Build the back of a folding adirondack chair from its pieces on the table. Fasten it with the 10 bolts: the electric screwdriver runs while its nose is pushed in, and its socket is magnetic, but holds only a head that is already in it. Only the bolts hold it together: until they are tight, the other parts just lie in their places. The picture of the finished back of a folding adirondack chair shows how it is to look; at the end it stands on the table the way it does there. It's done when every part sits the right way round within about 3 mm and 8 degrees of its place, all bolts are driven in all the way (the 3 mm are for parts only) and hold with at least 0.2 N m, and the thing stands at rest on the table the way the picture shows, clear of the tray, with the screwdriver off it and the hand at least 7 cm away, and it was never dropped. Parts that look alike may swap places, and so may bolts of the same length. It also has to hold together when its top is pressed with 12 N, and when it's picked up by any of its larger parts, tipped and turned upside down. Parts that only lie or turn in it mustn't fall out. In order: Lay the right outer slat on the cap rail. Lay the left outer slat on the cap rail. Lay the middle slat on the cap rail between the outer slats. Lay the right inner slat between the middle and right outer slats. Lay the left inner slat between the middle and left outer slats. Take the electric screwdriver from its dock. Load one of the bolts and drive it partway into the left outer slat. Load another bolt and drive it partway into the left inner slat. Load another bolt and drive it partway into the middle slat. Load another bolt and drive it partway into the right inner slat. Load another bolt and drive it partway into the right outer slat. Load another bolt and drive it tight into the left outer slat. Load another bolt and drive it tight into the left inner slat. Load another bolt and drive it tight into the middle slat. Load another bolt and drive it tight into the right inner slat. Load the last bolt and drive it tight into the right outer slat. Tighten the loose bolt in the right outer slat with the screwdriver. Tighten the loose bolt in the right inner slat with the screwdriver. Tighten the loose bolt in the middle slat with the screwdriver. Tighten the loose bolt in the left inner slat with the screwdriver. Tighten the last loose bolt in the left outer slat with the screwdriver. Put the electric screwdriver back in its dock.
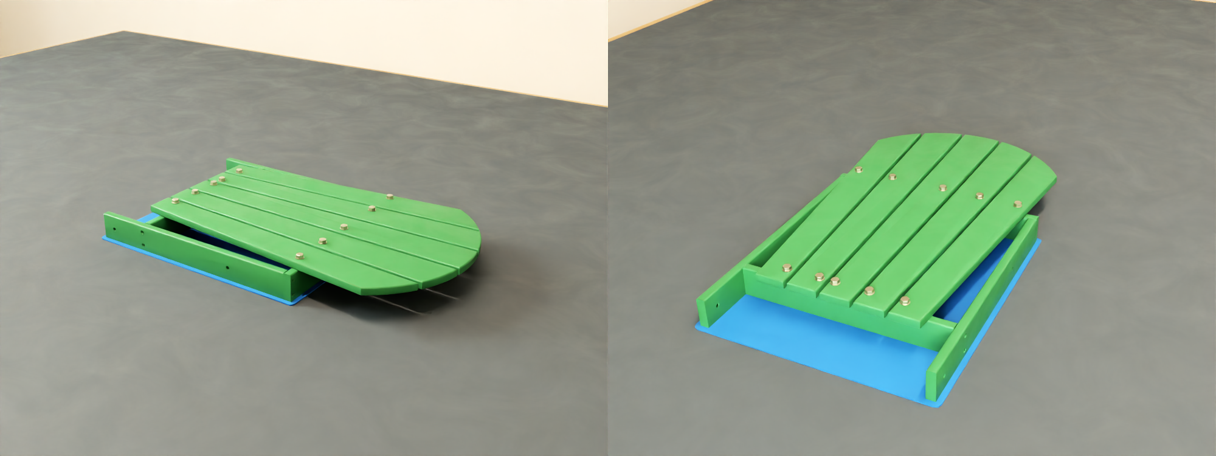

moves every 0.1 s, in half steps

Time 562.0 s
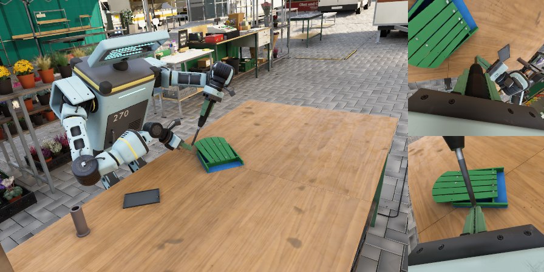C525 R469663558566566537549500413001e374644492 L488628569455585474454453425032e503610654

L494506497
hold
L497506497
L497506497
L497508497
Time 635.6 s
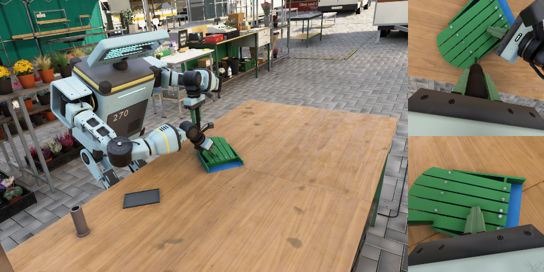C525 R497678569547579539564500423000e404636508 L477643589500600500442500419031e502615658

hold
hold
hold
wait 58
R500502500
R500498500
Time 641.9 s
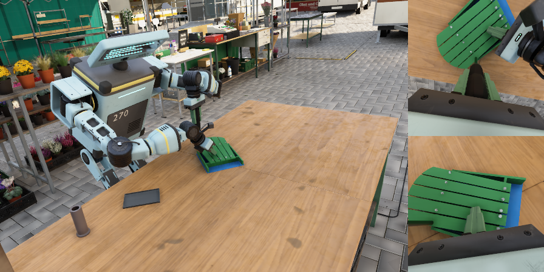C525 R497678569547579539564500423000e404636508 L477643589500600500442500419031e501621656

R497488500500502500500 L500506500
R496476502501504499500 L500504500e503490506
R489474503504512493500 L500498500
R478476510508522485500 L500494500e504478504
R468488511510528483500 L500484497e509466502
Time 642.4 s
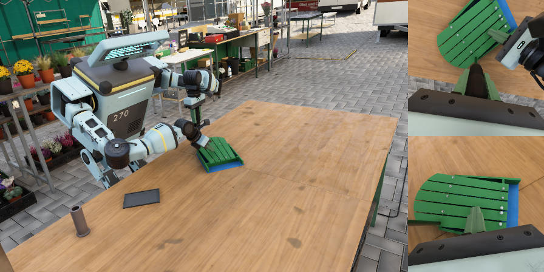C525 R494673570555575537556499417000e400637505 L478642589500600500442500419031e501618656

R465498514513528480500 L503472494e510456498
R471510511510522483500 L505452486e511440491
R482516508507512490500 L510442477e508426485
R492518503504506496500 L517436464e505414477
R496516502 L523432454e500406470
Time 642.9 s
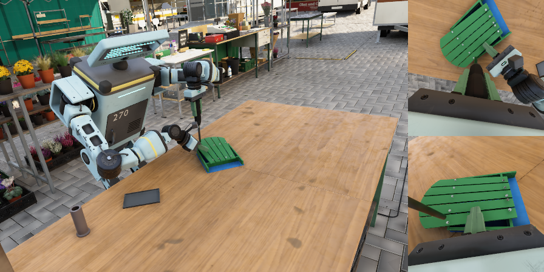C525 R488675572570564532542500409000e390648506 L480630584500600500442500418031e503600653

R497514500 L526440445e495412463
R500508500 L528454436e489424458
R500506500 L532482432e486444453
R503504500 L535504429e485464451
R499516501e500512500 L534538433
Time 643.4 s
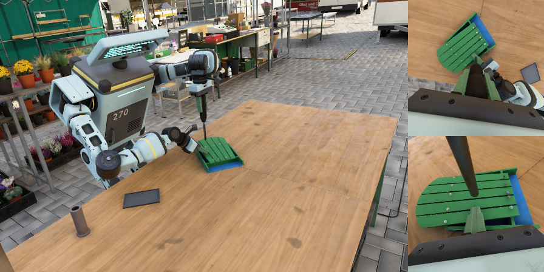C525 R487677572570564532542500409000e389648507 L487621569500600500442500418031e501583641

R501506499 L530552438e492520452
L525570452
R500506497 L522550461
L514548475
L505532486
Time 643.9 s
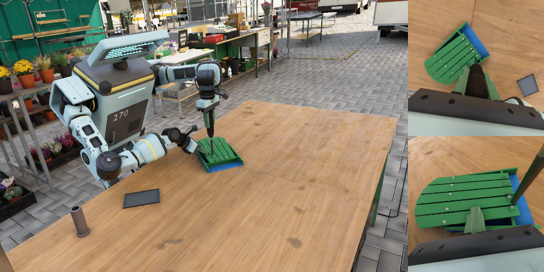C525 R488678572570564532542500409000e389649506 L494637555500600500442500418031e499589632

L503514494
hold
hold
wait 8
L500500500
L500502500
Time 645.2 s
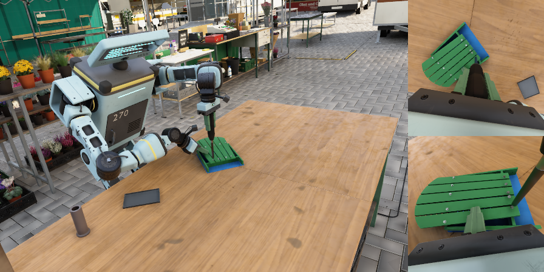C525 R488678573570564532542500409000e389650506 L494639554500600500442500418031e499591631

L497506500
L497508500
L499510501
L501508501
L500508500
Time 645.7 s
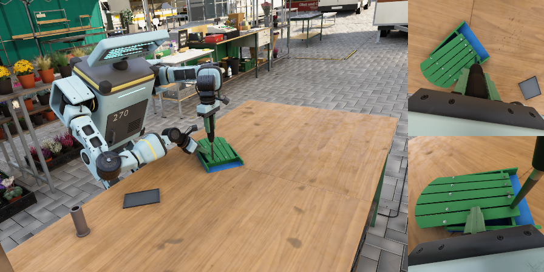C525 R488678573570564532542500409000e389650506 L494641554500600500442500419031e499592631

L500508500
L500508500
L501510499
L500510497
L501508499
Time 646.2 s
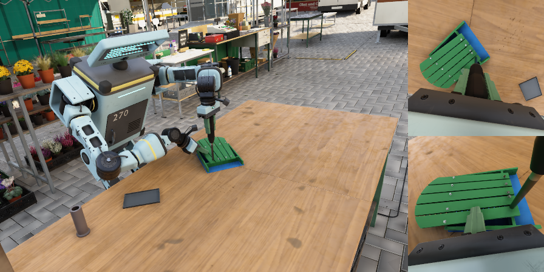C525 R487678573570564532542500409000e389649507 L494642554500600500442500418031e499592631

hold
L501508501
hold
L500508503
L499508501
